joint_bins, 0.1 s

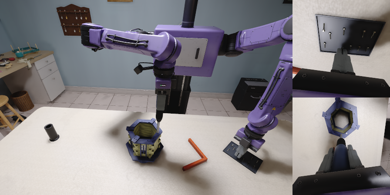R joints 106 38 83 109 68 108 120, 450 -101 300, -1 0 -100, -100 -7 1, 35. L joints 121 18 -1 112 -19 -5 -42, 427 287 33, 10 -10 -99, 74 67 0, 2. Torso joints 789. Base. Camera 889 -95 620, -82 -12 -56, -15 99 1

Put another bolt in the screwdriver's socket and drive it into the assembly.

128 128 128 128 128 128 128 67 128 128 128 128 128 128 128 9 128 128 128 128
